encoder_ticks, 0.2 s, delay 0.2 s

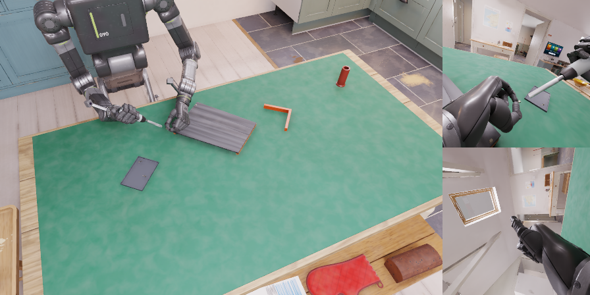R joints -2 -5 -15 102 147 -29 -22, 440 -19 1038, 17 66 74, 98 -20 -5, 0, tips 65 95 80, 22 41 73, 5 40 72, -11 37 70, -28 43 72. L joints -5 22 -17 111 43 -26 33, 435 89 830, 28 -80 -54, -96 -18 -22, 0, tips 18 -41 105, 19 -53 107, 7 -45 63, -10 -42 56, -22 -42 51. Torso joints 310. Base. Camera 1385 -66 1826, -60 25 -76, 38 92 1
2021,1995,1873,3204,3725,1723,1800,0,65,95,80,22,41,73,5,40,72,-11,37,70,-28,43,72,1989,2300,1859,3308,2540,1749,2426,0,18,-41,105,19,-53,107,7,-45,63,-10,-42,56,-22,-42,51,310,0,0,2048

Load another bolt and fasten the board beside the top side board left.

2021,1995,1872,3206,3725,1726,1801,0,64,95,80,22,43,68,5,42,66,-11,38,66,-28,43,70,1916,2163,1895,3320,2392,1848,2394,0,20,-53,97,22,-42,99,7,-45,63,-10,-42,56,-21,-42,51,310,0,0,2048
